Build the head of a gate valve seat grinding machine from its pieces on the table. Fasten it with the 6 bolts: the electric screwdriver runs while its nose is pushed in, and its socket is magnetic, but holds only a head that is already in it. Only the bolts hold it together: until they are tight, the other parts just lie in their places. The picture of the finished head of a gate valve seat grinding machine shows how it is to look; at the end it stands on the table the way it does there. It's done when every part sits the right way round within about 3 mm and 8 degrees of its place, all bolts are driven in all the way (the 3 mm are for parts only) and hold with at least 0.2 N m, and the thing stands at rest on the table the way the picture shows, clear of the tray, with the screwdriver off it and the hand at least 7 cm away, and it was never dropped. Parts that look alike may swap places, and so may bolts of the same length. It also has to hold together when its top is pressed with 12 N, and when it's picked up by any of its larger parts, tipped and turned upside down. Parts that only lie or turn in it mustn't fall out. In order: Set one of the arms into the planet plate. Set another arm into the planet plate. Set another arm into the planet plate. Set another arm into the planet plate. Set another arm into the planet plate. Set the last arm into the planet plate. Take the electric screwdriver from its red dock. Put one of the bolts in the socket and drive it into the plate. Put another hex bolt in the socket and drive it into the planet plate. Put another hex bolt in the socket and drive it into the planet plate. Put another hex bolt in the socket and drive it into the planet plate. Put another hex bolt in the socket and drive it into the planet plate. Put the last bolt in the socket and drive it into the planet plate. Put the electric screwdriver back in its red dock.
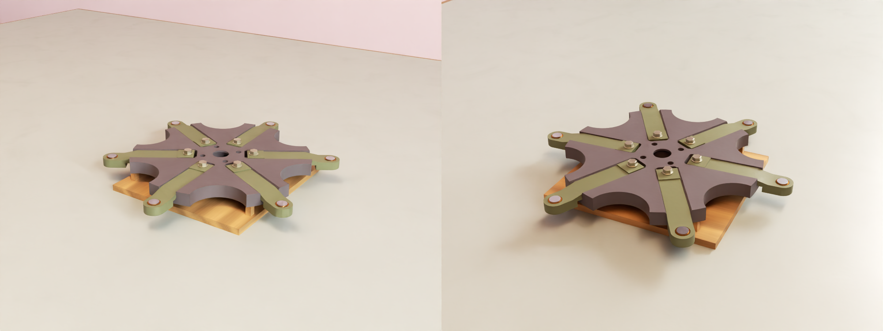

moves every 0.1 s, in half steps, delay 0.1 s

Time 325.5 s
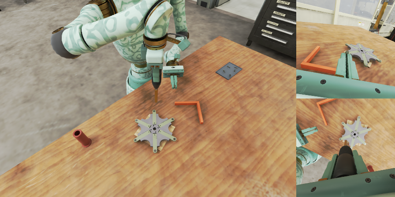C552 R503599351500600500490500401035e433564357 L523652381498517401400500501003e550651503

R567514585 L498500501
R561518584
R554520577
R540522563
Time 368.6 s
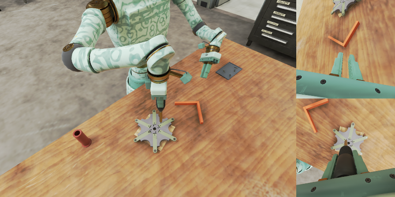C552 R503618336504600500490501400035e433578356 L563652397467566432471561574015e578640503

R466526465 L565512549513546450500
R480524480 L566512550515548454500
R491522492 L566514550518550454500
R497516500 L567514549519552458500e532464499
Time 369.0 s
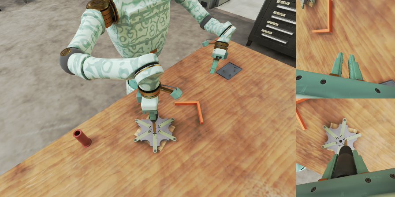C552 R495626326503600500490500400035e429582356 L579655409476584452528553580015e589630505

R500510503 L569514551521556461500
R501504502 L567516552521556464500
L566516550523556467500
R498498501 L566518550524558472500
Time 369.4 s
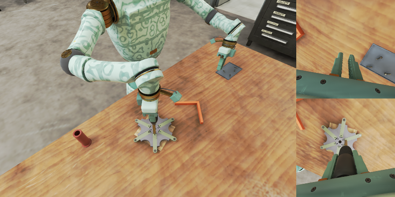C552 R496628326503600500490500400035e428583357 L594659420486595473571528565015e595623505

L563522550523558475500
L557526545524552479500
L545532536521540484500e496504491
L531538524514528489500
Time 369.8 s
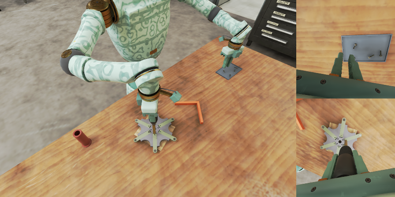C552 R495628326503600500490500400035e428583357 L607664430496600495594505533015e598618504

L515538514508516494500
L505534506
L501524502500502497500
L500514500
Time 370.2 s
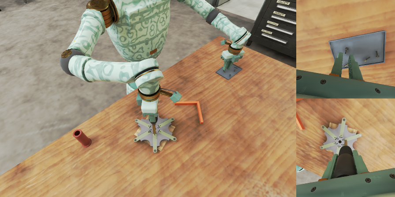C552 R495628326503600500490500400035e428583357 L610672433500600500597500523015e596621503

L498506501
hold
hold
hold
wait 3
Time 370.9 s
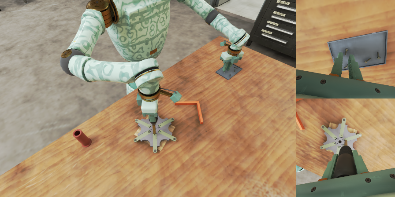C552 R495628326503600500490500400035e428583357 L610673433500600500597500523015e595622503

hold
hold
hold
hold
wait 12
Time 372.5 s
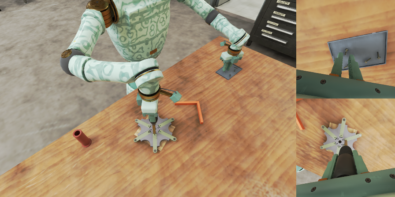C552 R495628326503600500490500400035e428583357 L610673433500600500597500523015e595622503

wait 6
R501500502
R501504502
R500504500
R498502501
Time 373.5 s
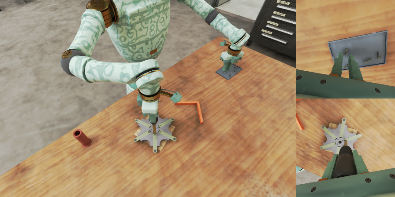C552 R496629326503600500490500400035e429584357 L610673433500600500597500523015e595622503

R498500501
R498500501
R500500503
R500502503
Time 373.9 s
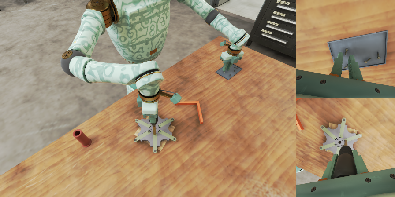C552 R495630326503600500490500400035e428584357 L610673433500600500597500523015e595622503

R500502500
R500504500
R498504501
R498502501
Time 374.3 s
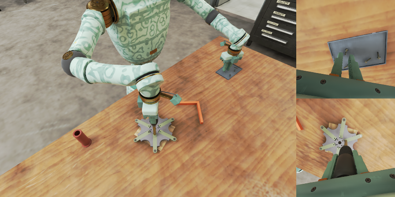C552 R496632326503600500490500400035e429585357 L610673433500600500597500523015e595622503

R498500501
R498500501
hold
hold
hold
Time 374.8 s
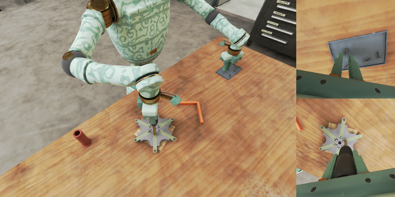C552 R495632326504600500490500400035e428585357 L610673433500600500597500523015e595622503

R498496501
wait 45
R500498500 L500500500
R500500500 L500502500500498500500
R498504501 L500506500
